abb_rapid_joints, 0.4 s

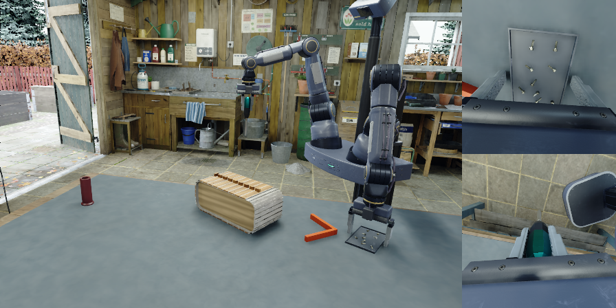R joints -36 20 -49 88 -5 74 96, 453 -301 337, 1 0 -100, -96 28 -1, 31. L joints 26 42 -28 105 11 23 -26, 334 475 14, -1 -1 -100, -48 88 -1, 110. Torso joints 532. Base. Camera 1131 1214 567, -35 -89 -28, -93 36 3
T_ROB_R: MoveAbsJ [-35.6,20.0,-49.3,88.1,-5.0,74.1,95.8], vmax, fine, tool0;
T_ROB_R: g_MoveTo 30.8;
T_ROB_L: MoveAbsJ [26.1,41.8,-27.6,104.7,10.8,22.7,-25.7], vmax, fine, tool0;
T_ROB_L: g_MoveTo 109.9;
Set_torso [532.4];
Set_base [0.0,0.0,0.0];

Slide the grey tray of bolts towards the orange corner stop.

T_ROB_R: MoveAbsJ [-35.6,20.0,-49.3,88.0,-5.0,74.3,95.8], vmax, fine, tool0;
T_ROB_R: g_MoveTo 0.0;
T_ROB_L: MoveAbsJ [25.0,40.2,-28.5,105.2,10.2,24.0,-25.2], vmax, fine, tool0;
